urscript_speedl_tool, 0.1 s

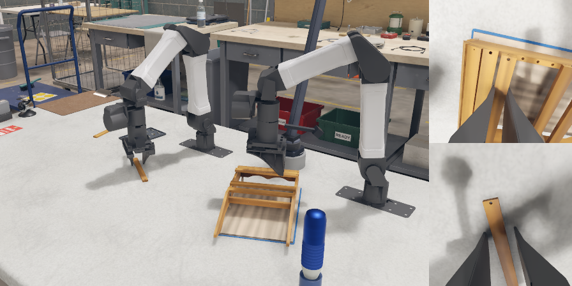R -257 605 1319, 0 100 -1, 94 0 33, 34. L 173 541 1107, -2 100 0, -23 0 -97, 15. Camera 618, -1 38 92, 100 2 0

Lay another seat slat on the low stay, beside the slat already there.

speedl(in_tool([0.000, 0.000, 0.000, 0.00, 0.00, 0.00]), a=5) # right
rq_move(138) # right
speedl(in_tool([0.000, 0.000, 0.000, 0.00, 0.00, 0.00]), a=5) # left
rq_move(156) # left
